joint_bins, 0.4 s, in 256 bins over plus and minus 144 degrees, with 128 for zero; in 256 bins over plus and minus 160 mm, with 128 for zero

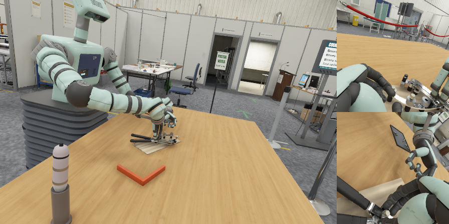R joints 68 46 -63 78 117 -64 -32, 554 -104 43, 0 0 -100, 12 99 0, 13, tips 12 27 104, 20 52 105, 5 52 105. L joints 38 12 -9 76 87 -67 30, 574 16 55, -22 -84 -50, -97 26 0, 5, tips 15 -27 90, 15 -52 92, 5 -36 62. Torso joints 205. Base. Camera 739 -945 449, -16 94 -30, 97 21 14

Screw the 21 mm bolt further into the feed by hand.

129 124 130 120 137 116 116 40 128 128 128 128 128 128 128 128 128 128 128 128 128 128 128 128 13 128 128 128 128 128 128 128 128 128 128 128 128 128
